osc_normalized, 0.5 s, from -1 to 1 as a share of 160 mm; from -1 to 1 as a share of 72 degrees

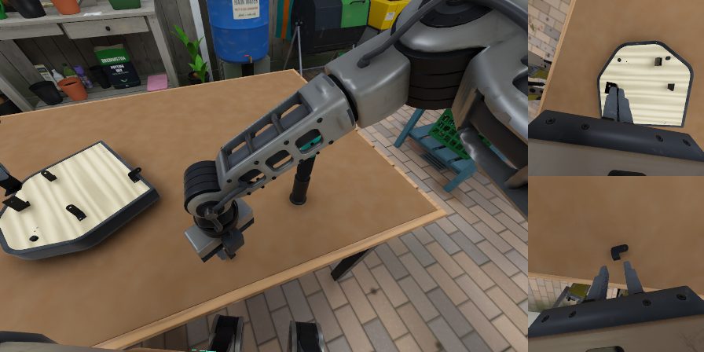R 274 91 58, 0 0 -100, 72 -69 0, 28. L 317 486 220, -22 3 -98, 76 64 -15, 1. Base. Head 4 50. Camera 117 5 488, 64 4 -77, 7 -100 0

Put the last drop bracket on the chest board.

[0.000, 0.000, 0.000, 0.000, 0.000, 0.000, 0.50, -0.044, 0.236, -0.506, 0.116, -0.029, 0.186, 1.00, 0.000, 0.000, 0.000, 0.000, 0.000]
